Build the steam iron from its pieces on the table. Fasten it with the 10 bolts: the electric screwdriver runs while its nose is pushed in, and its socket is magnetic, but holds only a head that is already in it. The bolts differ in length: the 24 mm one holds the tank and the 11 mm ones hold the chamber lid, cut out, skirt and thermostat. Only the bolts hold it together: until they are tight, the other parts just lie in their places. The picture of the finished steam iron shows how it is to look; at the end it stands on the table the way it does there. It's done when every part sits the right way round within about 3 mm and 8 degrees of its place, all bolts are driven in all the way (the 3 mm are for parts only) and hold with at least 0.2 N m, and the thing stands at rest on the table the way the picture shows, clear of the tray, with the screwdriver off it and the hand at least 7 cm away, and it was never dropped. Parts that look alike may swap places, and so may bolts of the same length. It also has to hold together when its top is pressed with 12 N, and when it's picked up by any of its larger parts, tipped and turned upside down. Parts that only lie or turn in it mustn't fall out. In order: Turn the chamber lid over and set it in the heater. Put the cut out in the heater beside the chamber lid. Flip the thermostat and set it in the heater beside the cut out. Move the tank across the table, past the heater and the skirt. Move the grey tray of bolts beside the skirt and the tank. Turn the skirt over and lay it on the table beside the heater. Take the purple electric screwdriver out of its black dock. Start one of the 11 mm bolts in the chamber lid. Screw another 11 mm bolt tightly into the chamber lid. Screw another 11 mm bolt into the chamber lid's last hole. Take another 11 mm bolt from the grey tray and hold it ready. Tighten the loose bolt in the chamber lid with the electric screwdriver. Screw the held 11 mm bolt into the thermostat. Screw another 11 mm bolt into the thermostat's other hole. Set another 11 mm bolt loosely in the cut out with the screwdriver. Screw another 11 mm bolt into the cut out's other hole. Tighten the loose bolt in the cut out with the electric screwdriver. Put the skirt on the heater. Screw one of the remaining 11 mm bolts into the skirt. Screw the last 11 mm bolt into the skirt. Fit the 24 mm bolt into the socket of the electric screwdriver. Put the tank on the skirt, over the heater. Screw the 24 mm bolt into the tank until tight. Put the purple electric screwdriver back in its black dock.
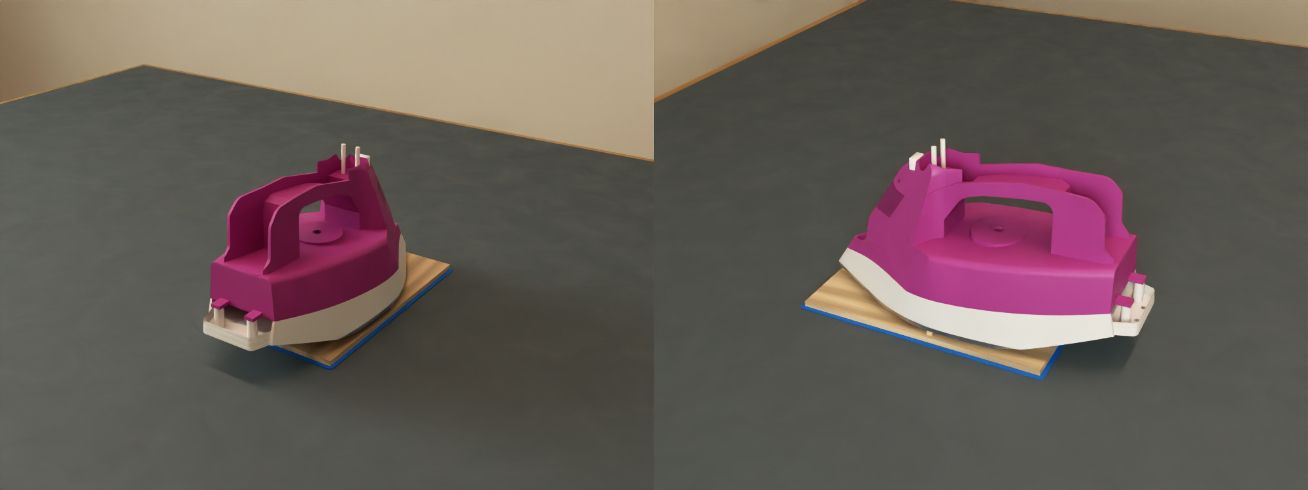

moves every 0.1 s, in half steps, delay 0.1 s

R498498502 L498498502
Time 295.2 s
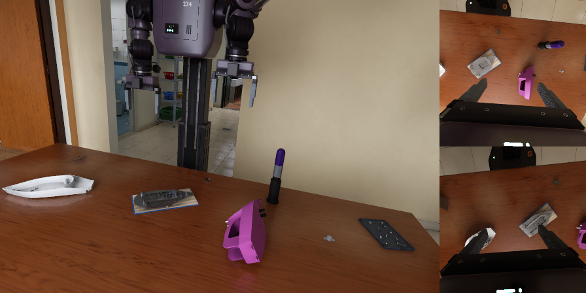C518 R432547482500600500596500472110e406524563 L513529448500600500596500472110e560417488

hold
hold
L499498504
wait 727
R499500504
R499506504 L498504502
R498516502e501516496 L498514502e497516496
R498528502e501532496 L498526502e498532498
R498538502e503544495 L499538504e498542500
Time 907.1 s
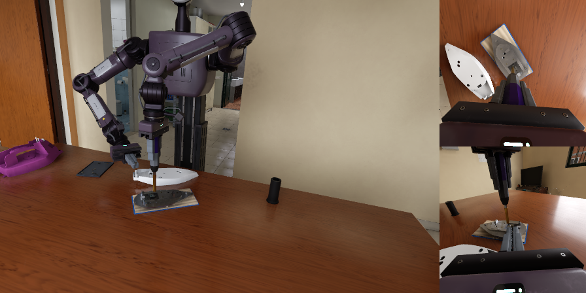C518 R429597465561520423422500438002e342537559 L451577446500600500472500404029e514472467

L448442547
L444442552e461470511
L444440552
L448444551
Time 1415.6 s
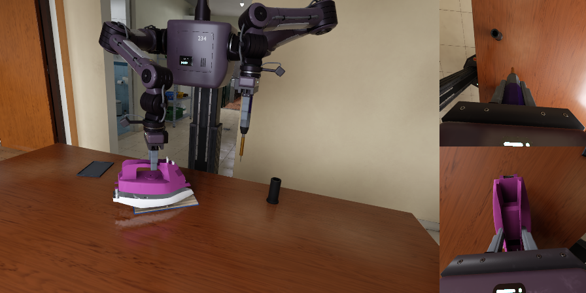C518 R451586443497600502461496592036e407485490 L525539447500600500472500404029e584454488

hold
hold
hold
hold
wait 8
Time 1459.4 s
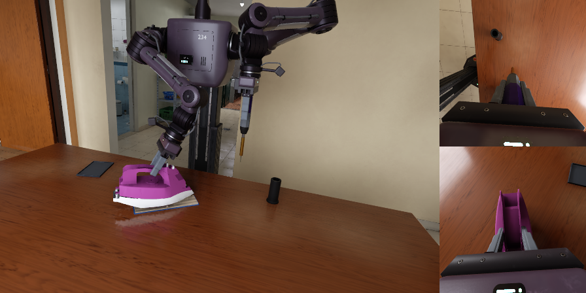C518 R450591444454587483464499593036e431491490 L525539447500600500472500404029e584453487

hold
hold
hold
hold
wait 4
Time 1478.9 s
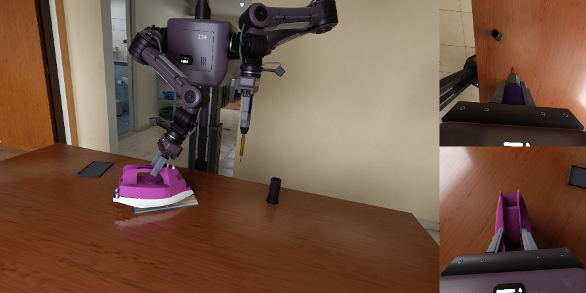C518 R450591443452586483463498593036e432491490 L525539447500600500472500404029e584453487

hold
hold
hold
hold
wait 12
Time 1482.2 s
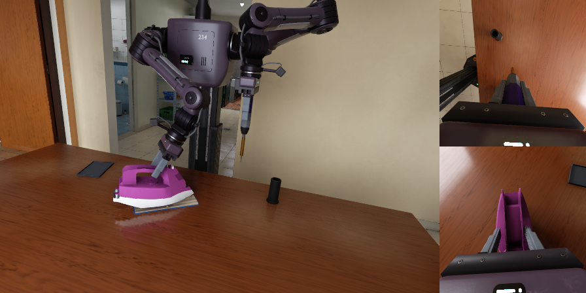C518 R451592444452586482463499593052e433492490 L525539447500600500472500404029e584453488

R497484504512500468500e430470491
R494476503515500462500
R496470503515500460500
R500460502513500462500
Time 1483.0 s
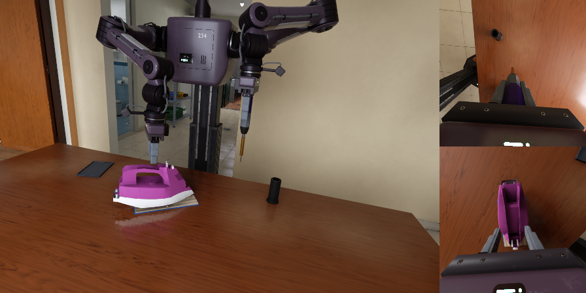C518 R451579444496600499463500593052e404480490 L525539447500600500472500404029e584452487

R490516528469492482519e410506534
R484530545455488478500 Le496508499
R483528553444486473538e373524577
R486530558446486471500e381546593
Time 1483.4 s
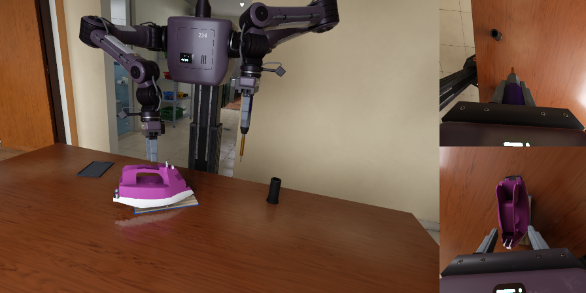C518 R448583450512596473459529586072e385481498 L525540447500600500472500404029e584452487

R491520550450488470500e396566609
R490524548454488472500e412584625
R488520546456490474500e436580628
R484522547456490474500e461576616
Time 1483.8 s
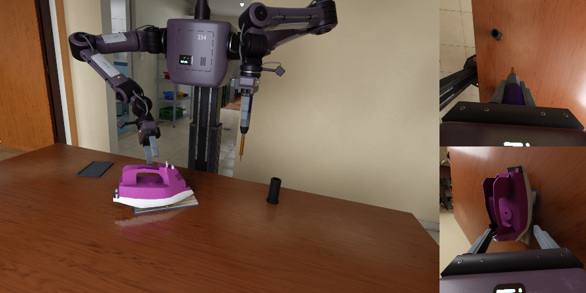C518 R446588461534575444462566565090e362494522 L525539447500600500472500404029e585454488

R482522549454488472500
R481522553449488468500
R483518553451488468500
R488514544462490475500e515554536
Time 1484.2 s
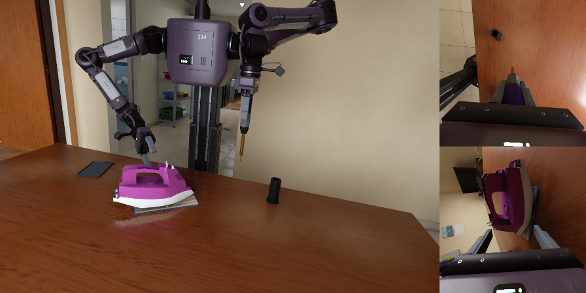C518 R443593472553544427476590536090e356508542 L525539447500600500472500404029e585454487

R494510531476494483500
hold
R501500506496498499500
hold
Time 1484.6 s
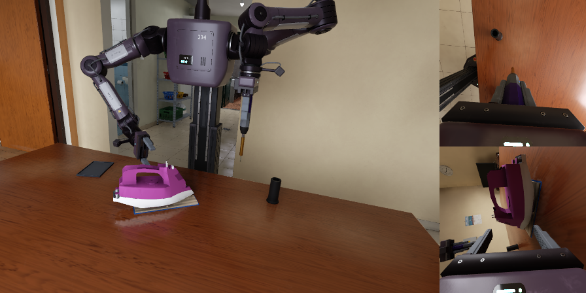C518 R441594476559527424484596521090e358516547 L525539447500600500472500404029e584454487

hold
R500500502
hold
hold
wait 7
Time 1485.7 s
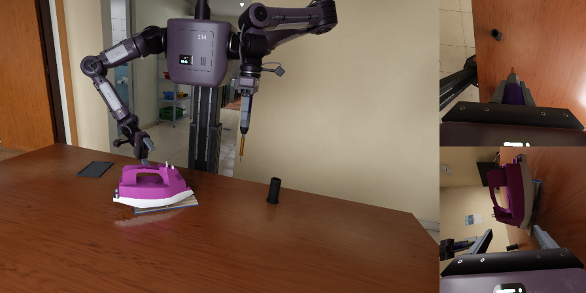C518 R441594477560527424484596521090e359516547 L525539447500600500472500404029e584454487

hold
hold
hold
hold
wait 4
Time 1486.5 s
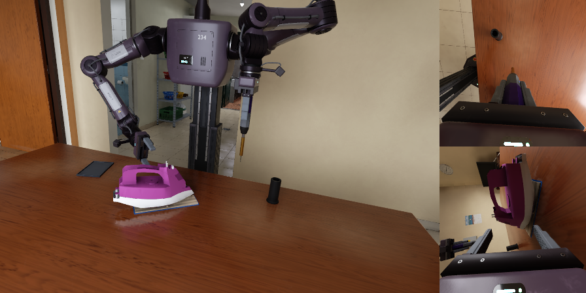C518 R441594477560527424484596521090e359516547 L525539447500600500472500404029e584454487

hold
hold
hold
hold
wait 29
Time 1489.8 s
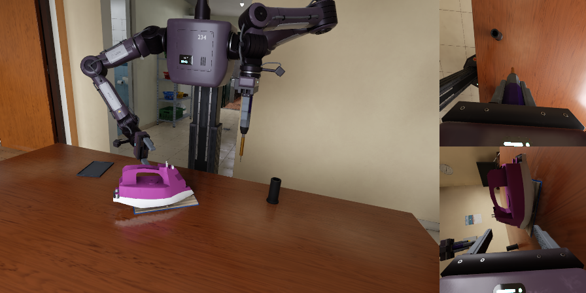C518 R441594477560527424484596521090e359516547 L525539447500600500472500404029e584454487

hold
hold
hold
hold
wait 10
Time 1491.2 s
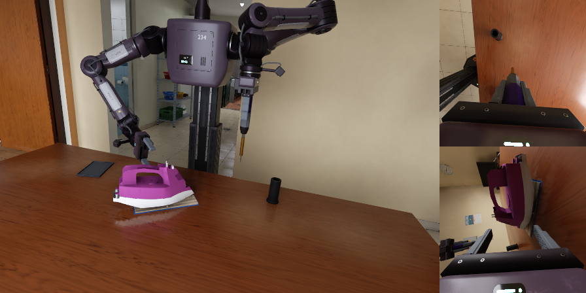C518 R441594477560527424484596521090e359516547 L525539447500600500472500404029e584454487

hold
hold
hold
hold
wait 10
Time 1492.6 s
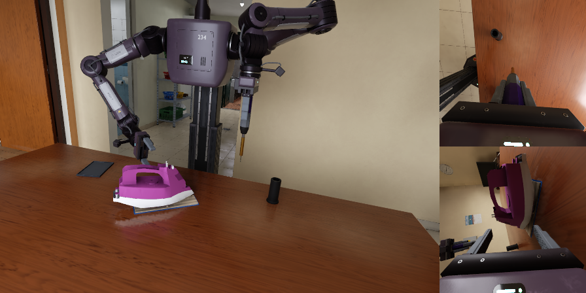C518 R441594477560527424484596521090e359516547 L525539447500600500472500404029e584454487

hold
hold
hold
hold
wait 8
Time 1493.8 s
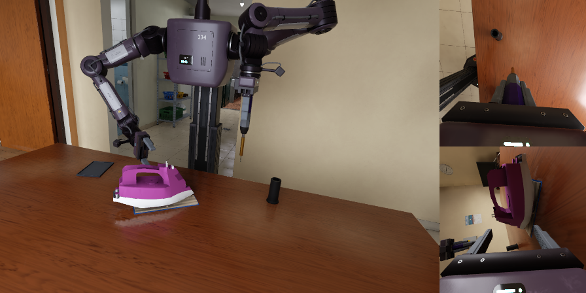C518 R441594477560527424484596521090e359516547 L525539447500600500472500404029e584454487

hold
hold
hold
hold
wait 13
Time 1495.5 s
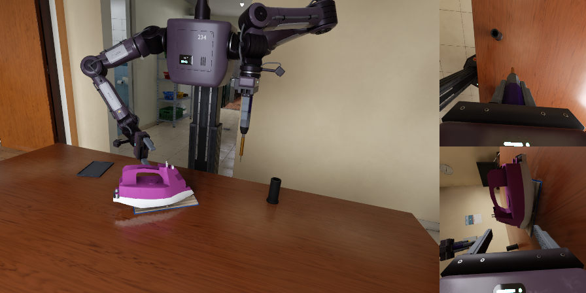C518 R441594477560527424484596521090e359516547 L525539447500600500472500404029e584454487

hold
hold
hold
hold
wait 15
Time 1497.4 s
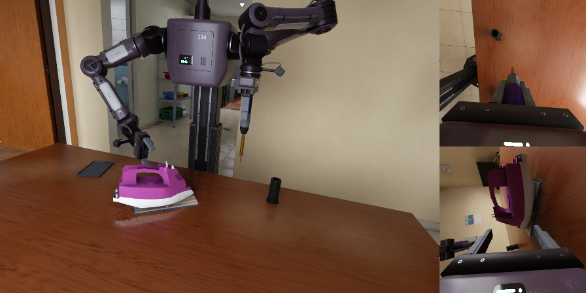C518 R441594477560527424484596521090e359516547 L525539447500600500472500404029e584454487

hold
hold
hold
hold
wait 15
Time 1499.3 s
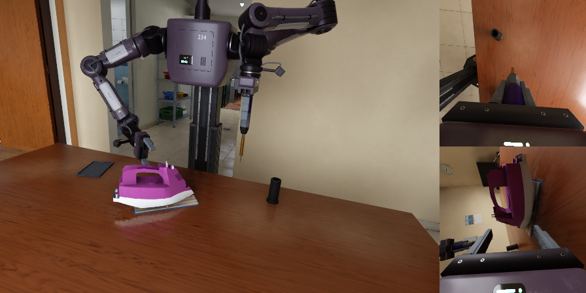C518 R441594477560527424484596521090e359516547 L525539447500600500472500404029e584454487

hold
hold
hold
hold
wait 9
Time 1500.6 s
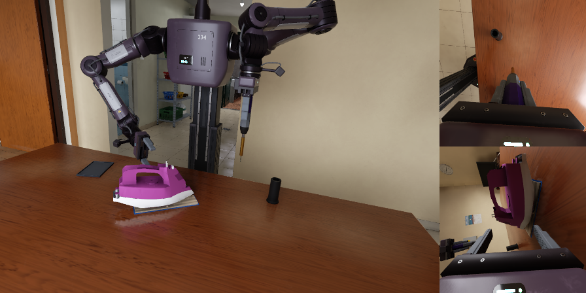C518 R441594477560527424484596521090e359516547 L525539447500600500472500404029e584454487

hold
hold
hold
hold
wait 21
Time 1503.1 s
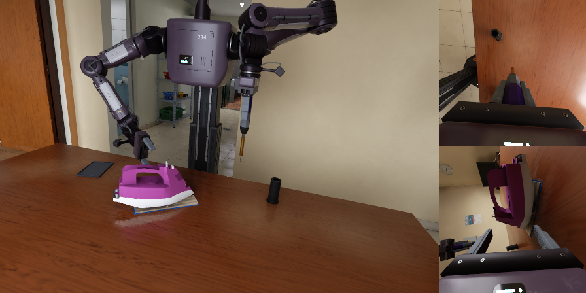C518 R441594477560527424484596521090e359516547 L525539447500600500472500404029e584454487

hold
hold
hold
hold
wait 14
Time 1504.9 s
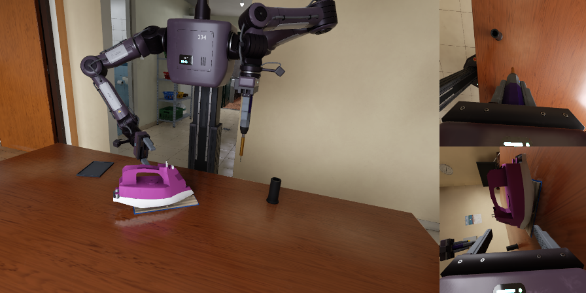C518 R441594477560527424484596521090e359516547 L525539447500600500472500404029e584454487

hold
hold
hold
hold
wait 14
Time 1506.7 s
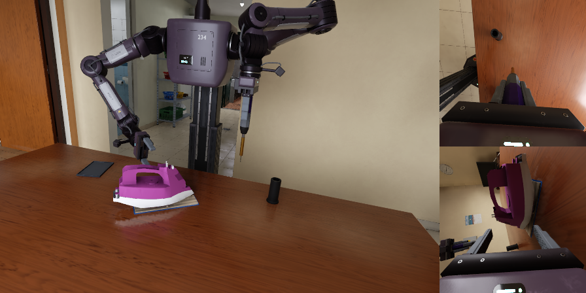C518 R441594477560527424484596521090e359516547 L525539447500600500472500404029e584454487

hold
hold
hold
hold
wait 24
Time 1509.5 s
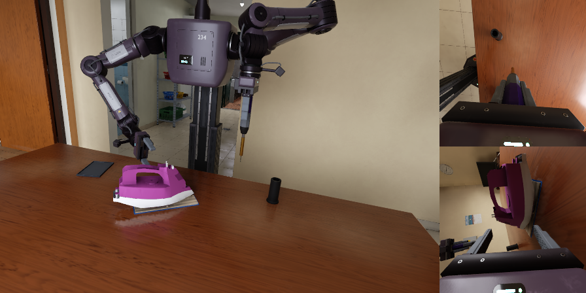C518 R441594477560527424484596521090e359516547 L525539447500600500472500404029e584454487

hold
hold
hold
hold
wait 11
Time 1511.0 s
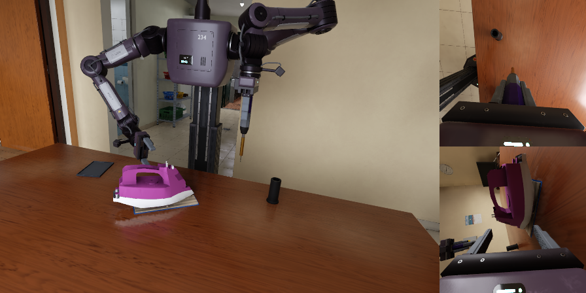C518 R441594477560527424484596521090e359516547 L525539447500600500472500404029e584454487

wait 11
R500500500500500500479
R491504491500502500500
R481508476500504500460
R468516460500504500460
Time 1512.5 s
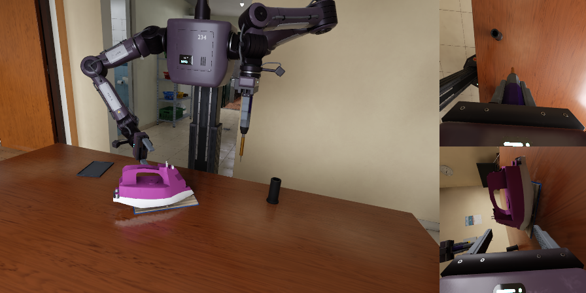C518 R440595475559527424484596521090e359516547 L525539447500600500472500404029e584454487

R459522447500504500460
R454524440498506500460
R451524438498508500460
R464520440500506500460
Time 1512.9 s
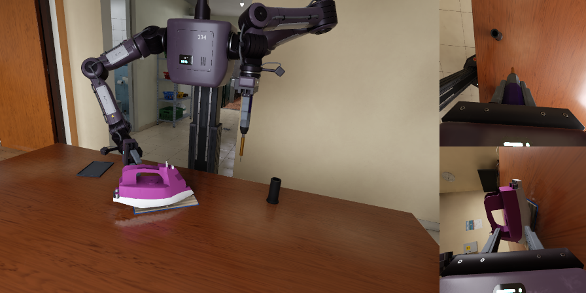C518 R431600462556526421485597521050e361518544 L525539447500600500472500404029e584454487

R478514444500506500460
R496506456
R510502472
R510498485
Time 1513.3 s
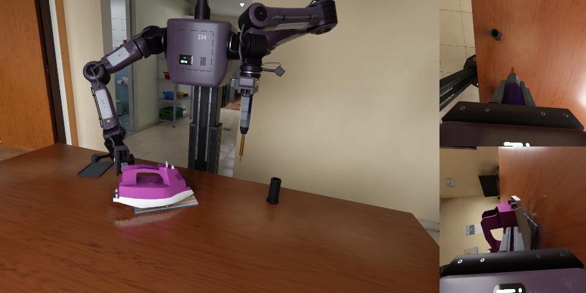C518 R428603451553526419486597522004e365521540 L525539447500600500472500404029e585454487

hold
hold
hold
hold
hold
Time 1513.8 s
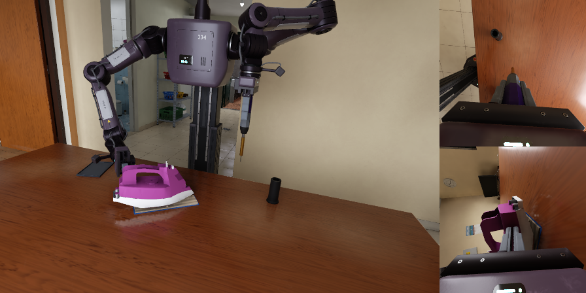C518 R429603450553526419486597522004e365522539 L525539447500600500472500404029e585454488

hold
hold
hold
hold
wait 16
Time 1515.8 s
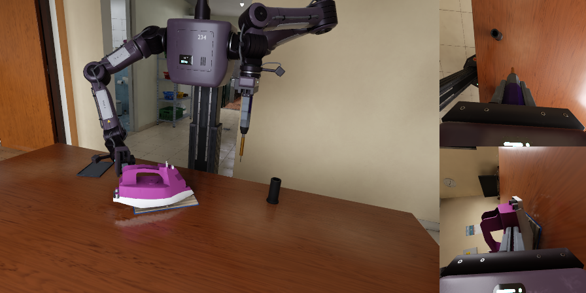C518 R429603450553526419486597522004e365522539 L525539447500600500472500404029e585454488

hold
hold
hold
hold
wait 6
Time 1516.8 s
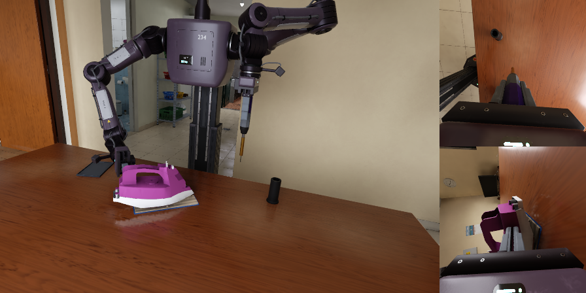C518 R429603450553526419486597522004e365522539 L525539447500600500472500404029e585454488

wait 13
R500498500
R503498494
R505498489
R503498494
R502498498
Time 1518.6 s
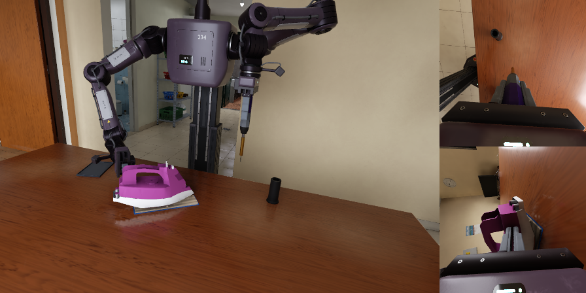C518 R429603448553526419486597522004e366522538 L525539447500600500472500404029e585454488

R502498498
hold
R500498500
R502498500
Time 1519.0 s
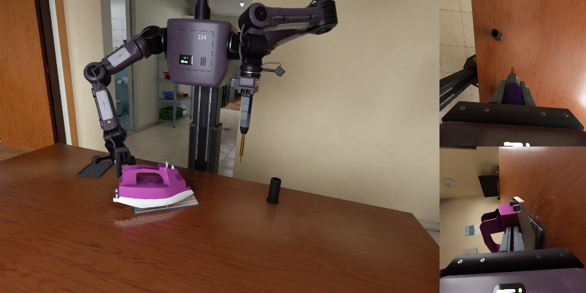C518 R430603447553526419486597522004e366523538 L525539447500600500472500404029e585454488

R502498498
hold
hold
hold
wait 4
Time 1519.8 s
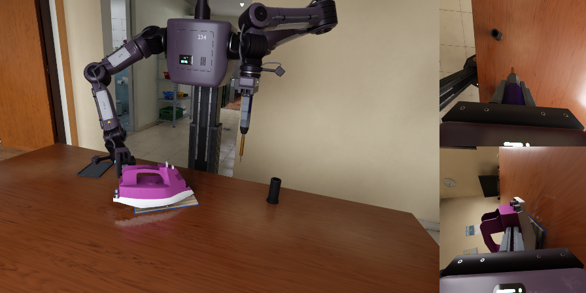C518 R430603447553526419486597522004e367523537 L525539447500600500472500404029e585454487

hold
hold
hold
hold
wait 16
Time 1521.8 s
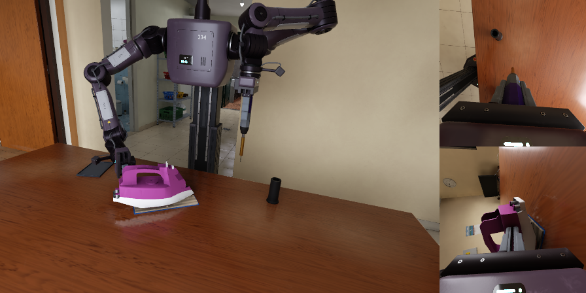C518 R430603447553526419486597522004e367523537 L525539447500600500472500404029e585454488

hold
hold
hold
hold
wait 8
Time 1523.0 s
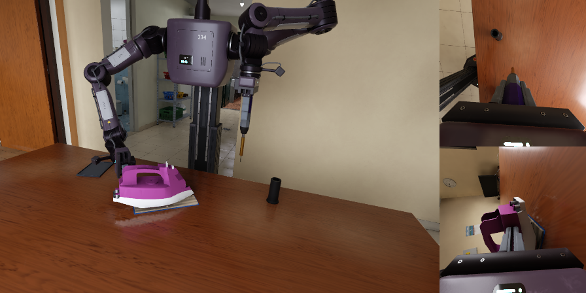C518 R430603447553526419486597522004e367523537 L525539447500600500472500404029e585454488

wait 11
L493500505
L473506508
L449514511
L425524514e441480453
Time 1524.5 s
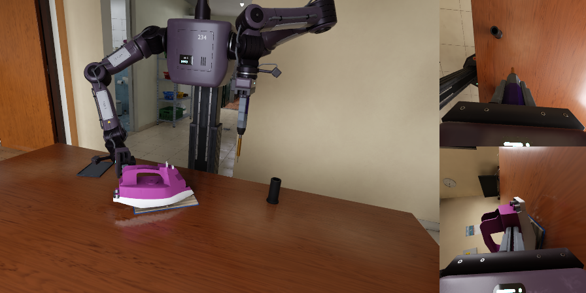C518 R430603447553526419486597522004e367523538 L521541448500600500472500404029e583453486

L408530518
L400532519
L398532520e408498446
L395532518
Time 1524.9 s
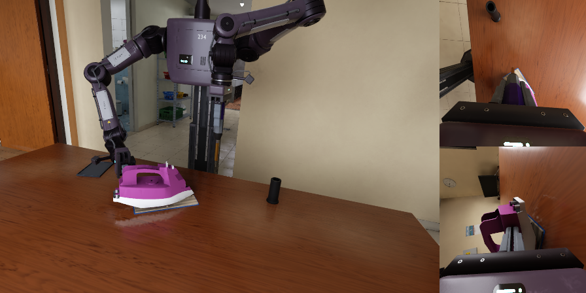C518 R430603447553526419486597522004e367523537 L501548451501600500472500404029e568450475

L402532519
L416536517e413516465
L441538512
L473536506
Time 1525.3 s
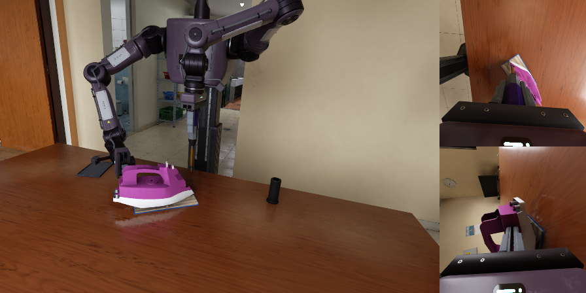C518 R430603447553526419486597522004e367522537 L480556455501600500472500404029e548452465

L496528503
hold
L506500501
hold
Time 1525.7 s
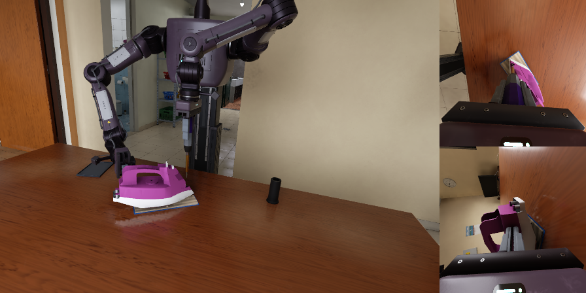C518 R430603447553526419486597522004e367522537 L478562455500600500472500404029e543456463

hold
hold
hold
hold
hold
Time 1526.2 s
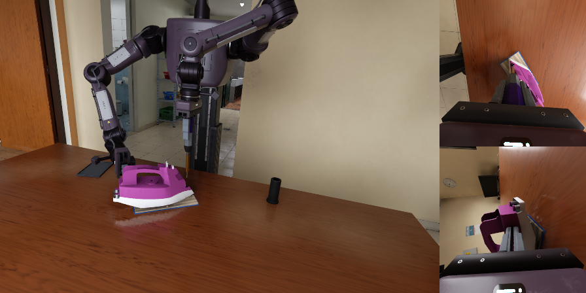C518 R430603447553526419486597522004e367522537 L479562455500600500472500404029e543456463

hold
hold
hold
hold
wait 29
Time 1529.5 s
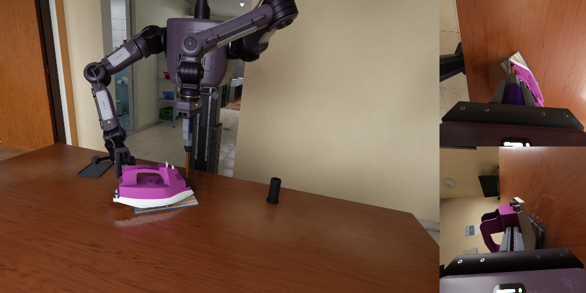C518 R430603447553526419486597522004e367522537 L479562455500600500472500404029e543456463

hold
hold
hold
hold
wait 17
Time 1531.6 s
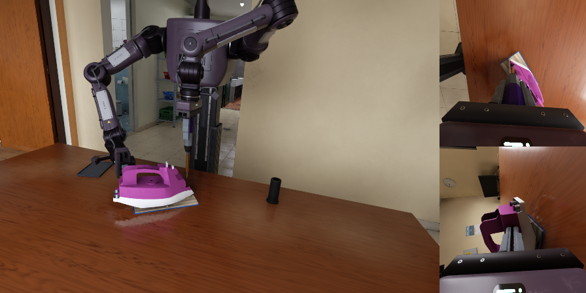C518 R430603447553526419486597522004e367522537 L479562455500600500472500404029e543456463

hold
hold
hold
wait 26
L500502502
